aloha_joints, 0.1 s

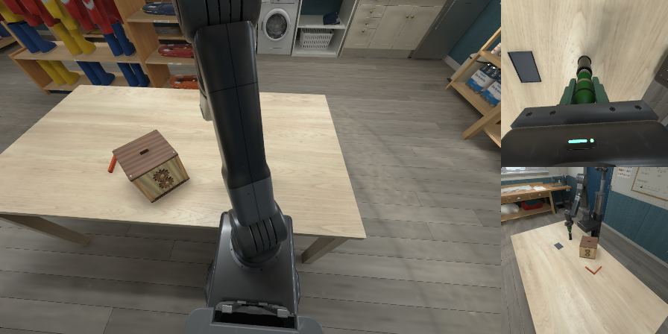R joints -26 29 111 0 40 -76, 414 99 160, 0 0 -100, -98 -21 0, 30. Torso joints 470. Base. Camera -95 6 742, 59 4 -81, 7 -100 0
[-0.452, 0.507, 1.929, -0.004, 0.706, -1.325, 0.27, 0.470, 0.000, 0.000, 0.000]

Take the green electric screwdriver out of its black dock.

[-0.452, 0.460, 1.911, -0.001, 0.771, -1.327, 0.13, 0.470, 0.000, 0.000, 0.000]
